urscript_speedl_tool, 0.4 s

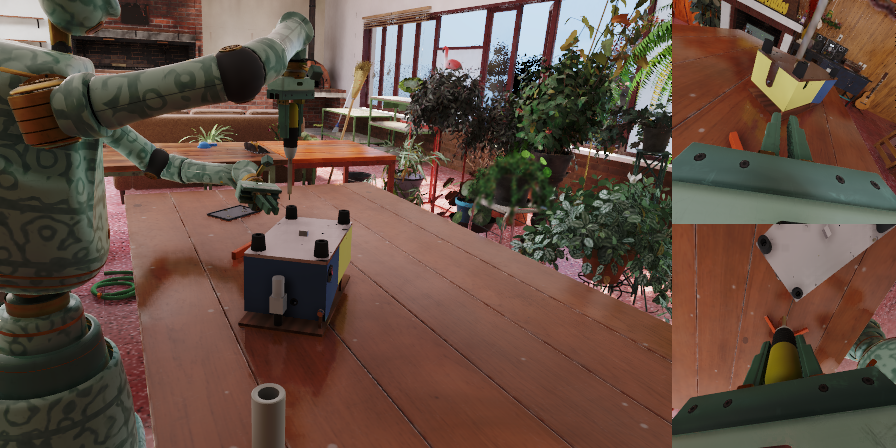R -98 139 1166, 0 100 0, -59 0 -81, 33. L -150 345 1243, 47 22 -86, -85 -16 -50, 11. Base. Camera 459, 1 29 96, 100 -4 0

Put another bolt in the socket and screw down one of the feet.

speedl(in_tool([0.210, 0.041, -0.035, 0.00, 0.01, -0.58]), a=5) # right
rq_move(203) # right
speedl(in_tool([-0.044, -0.030, -0.107, 0.16, -0.36, -0.97]), a=5) # left
rq_move(230) # left
set_base([0.000, 0.000, 0.000])
